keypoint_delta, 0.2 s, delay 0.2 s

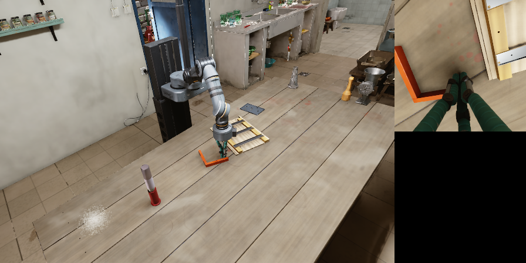R 59 885 984, 1 100 0, 65 0 76, 5. Base. Camera 1657, -6 58 81, 99 10 0

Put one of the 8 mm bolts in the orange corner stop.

R500500500490500489509500512
